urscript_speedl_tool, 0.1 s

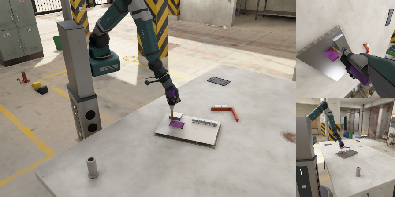R 117 656 1129, 20 53 -83, 61 59 52, 0, tips 71 93 77, 22 46 84, 4 41 72. Base. Camera 815, -2 48 88, 100 4 0

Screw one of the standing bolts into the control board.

speedl(in_tool([0.000, 0.000, 0.000, 0.00, 0.00, 0.00]), a=5)
rq_move(255)
set_thumb([0.000, 0.000, 0.000])
set_index([0.000, 0.000, 0.000])
set_middle([0.000, 0.000, 0.000])
set_base([0.000, 0.000, 0.00])
